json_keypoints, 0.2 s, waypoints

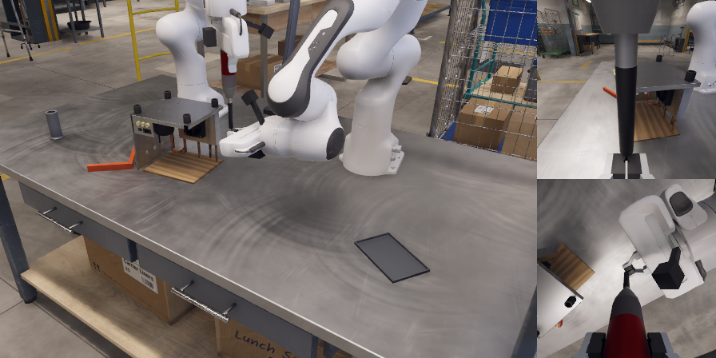R 458 163 1129, -1 0 -100, 55 83 0, 34. L 459 172 959, 0 -99 -16, -100 0 0, 2. Camera 1266 853 1408, -71 -51 -48, -58 81 0
{"right": {"points": [458.4, 162.8, 1249.5, 442.9, 140.0, 1129.6, 472.7, 185.1, 1129.4]}, "left": {"points": [458.9, 290.8, 978.3, 447.8, 172.4, 958.7, 469.5, 172.4, 958.8]}}

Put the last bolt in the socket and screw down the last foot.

{"right": {"points": [458.8, 162.4, 1249.6, 452.0, 154.2, 1129.6, 463.2, 171.1, 1129.5]}, "left": {"points": [458.8, 290.8, 978.2, 442.8, 172.4, 958.7, 474.5, 172.4, 958.8]}}
